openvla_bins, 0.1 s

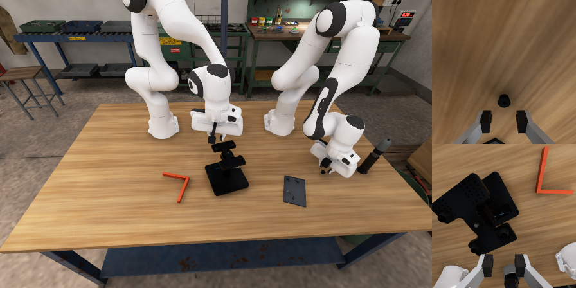R 4 -29 800, -1 72 69, -98 -14 14, 28. L 534 116 945, -2 72 69, 55 58 -60, 32. Camera 770, 1 -72 -69

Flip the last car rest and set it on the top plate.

128 128 128 128 128 128 89 128 131 131 128 128 128 102
